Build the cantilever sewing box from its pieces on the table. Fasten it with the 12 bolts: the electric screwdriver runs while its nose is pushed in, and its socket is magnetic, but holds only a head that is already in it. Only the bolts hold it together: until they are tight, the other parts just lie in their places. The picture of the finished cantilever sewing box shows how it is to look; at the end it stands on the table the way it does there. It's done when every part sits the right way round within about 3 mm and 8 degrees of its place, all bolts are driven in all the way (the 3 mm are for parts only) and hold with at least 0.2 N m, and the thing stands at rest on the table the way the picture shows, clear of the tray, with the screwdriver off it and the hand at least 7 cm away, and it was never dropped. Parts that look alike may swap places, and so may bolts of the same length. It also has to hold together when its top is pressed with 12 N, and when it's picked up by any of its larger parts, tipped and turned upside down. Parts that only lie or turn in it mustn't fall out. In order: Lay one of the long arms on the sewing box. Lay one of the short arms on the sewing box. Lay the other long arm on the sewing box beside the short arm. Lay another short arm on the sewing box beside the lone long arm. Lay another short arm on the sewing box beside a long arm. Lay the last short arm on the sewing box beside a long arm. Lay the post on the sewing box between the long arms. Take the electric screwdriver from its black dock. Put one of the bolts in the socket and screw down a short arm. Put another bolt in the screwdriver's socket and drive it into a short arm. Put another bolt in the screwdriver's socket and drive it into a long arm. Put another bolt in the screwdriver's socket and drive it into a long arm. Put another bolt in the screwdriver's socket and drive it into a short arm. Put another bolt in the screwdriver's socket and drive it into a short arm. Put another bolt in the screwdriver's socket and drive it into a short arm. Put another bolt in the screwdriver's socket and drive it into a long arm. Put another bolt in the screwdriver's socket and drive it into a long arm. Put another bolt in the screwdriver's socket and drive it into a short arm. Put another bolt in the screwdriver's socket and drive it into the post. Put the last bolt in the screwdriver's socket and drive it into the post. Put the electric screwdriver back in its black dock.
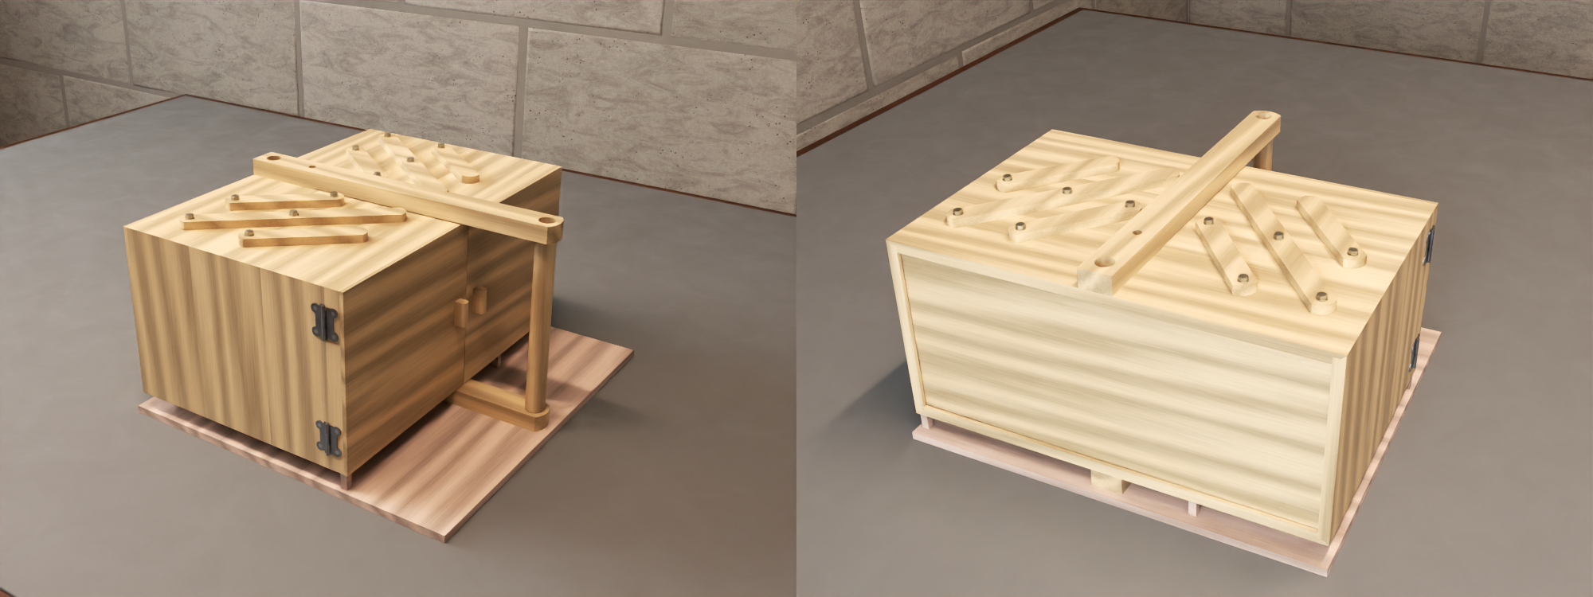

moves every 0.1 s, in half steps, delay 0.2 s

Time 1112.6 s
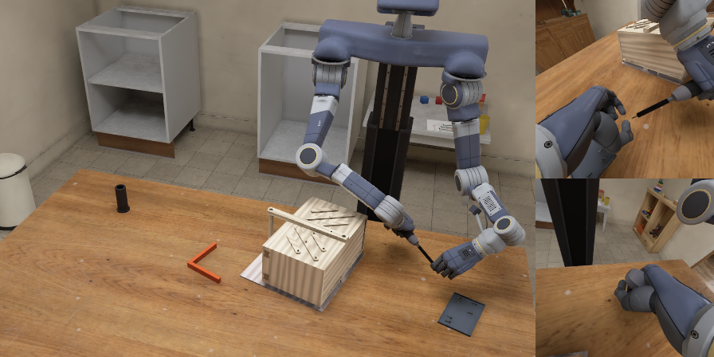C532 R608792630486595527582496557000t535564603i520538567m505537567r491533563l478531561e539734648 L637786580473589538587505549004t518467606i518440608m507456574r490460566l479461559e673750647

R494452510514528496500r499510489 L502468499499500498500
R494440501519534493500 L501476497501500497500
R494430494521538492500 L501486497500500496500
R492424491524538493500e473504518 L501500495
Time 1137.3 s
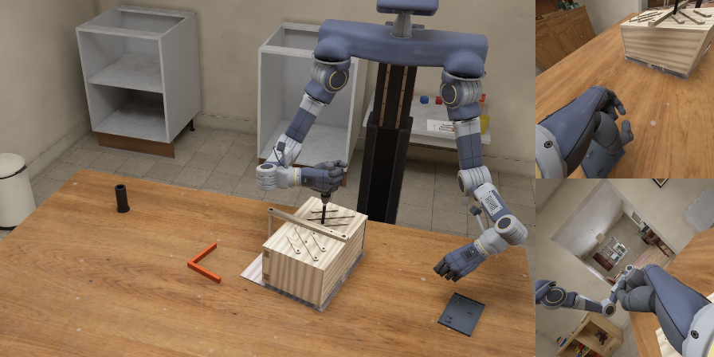C532 R563721615588498548548487413000t535564603i520538567m506537567r490533563l478531561e521747686 L638787576479591537587500549004t518467606i518440608m507456574r490460566l479461559e674749643

hold
hold
hold
hold
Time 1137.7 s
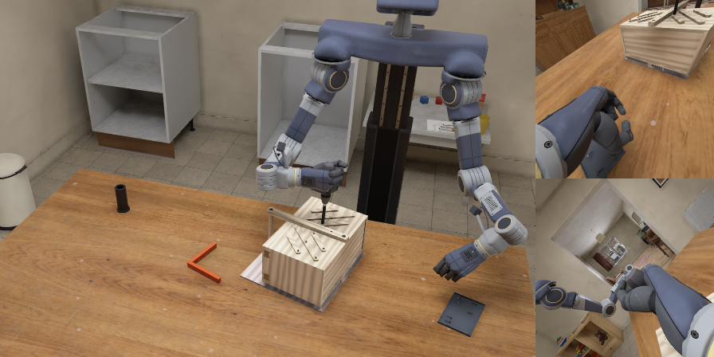C532 R563721615588498548548487413000t535564603i520538567m506537567r491533563l478531561e522747686 L638787576479591537587500549004t518467606i518440608m507456574r490460566l479461559e674749643

hold
hold
hold
hold
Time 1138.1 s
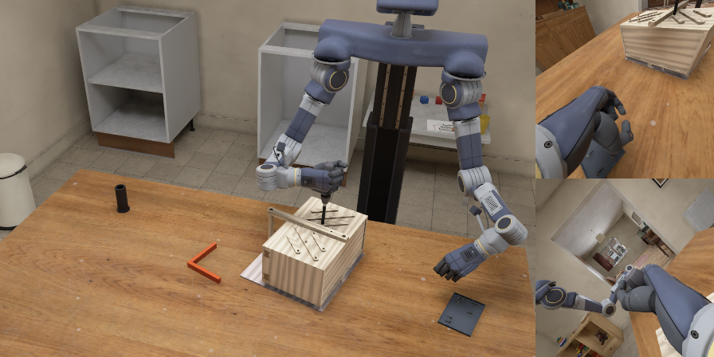C532 R563721615588498548548487413000t535564603i520538567m506537567r491533563l478531561e522747686 L638787576479591537587500549004t518467606i518440608m507456574r490460566l479461559e674749643

Ri501507492r499510490
R501506502502500496500
hold
hold
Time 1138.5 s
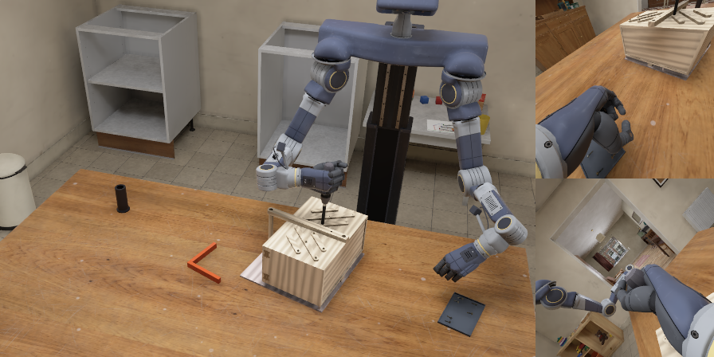C532 R563721615587497549548487413000t535564603i520538567m506537567r491533563l478531560e521747686 L638787576479591537587500549004t518467606i518440608m507456574r490460566l479461559e674749643

hold
hold
hold
Rm499508493
